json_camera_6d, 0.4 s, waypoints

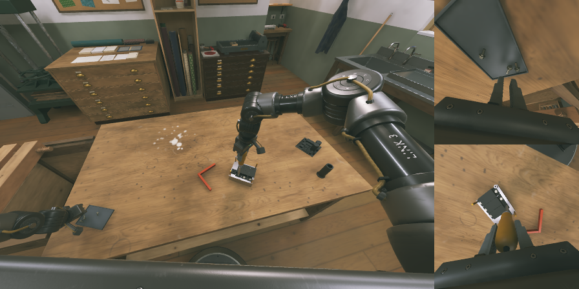R 122 57 703, -1 65 76, -69 54 -48, 34. L -679 345 713, -32 32 89, -74 50 -44, 14. Base. Camera 804, 0 -66 -75
{"right": {"position": [0.122, 0.057, 0.703], "rotation": [0.723, 0.526, -0.448, -0.691, 0.544, -0.477], "gripper": 0.034}, "left": {"position": [-0.679, 0.345, 0.713], "rotation": [0.590, 0.804, -0.073, -0.741, 0.503, -0.444], "gripper": 0.014}, "base": [0.000, 0.000, 0.000]}

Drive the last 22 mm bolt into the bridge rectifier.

{"right": {"position": [0.123, 0.062, 0.710], "rotation": [0.723, 0.526, -0.447, -0.691, 0.544, -0.477], "gripper": 0.000}, "left": {"position": [-0.679, 0.352, 0.722], "rotation": [0.548, 0.836, -0.034, -0.762, 0.483, -0.431], "gripper": 0.007}, "base": [0.000, 0.000, 0.000]}
